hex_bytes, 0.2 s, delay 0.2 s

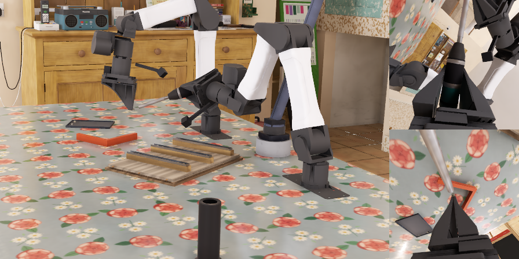R -186 365 1900, -11 98 -15, -11 -16 -98, 1. L -20 314 1890, -56 -9 83, -35 -88 -33, 34. Camera 473, 0 22 98, 100 -2 0

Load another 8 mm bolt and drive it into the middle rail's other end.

8587FA7E37F78017FAFE4800800800800800800ADD
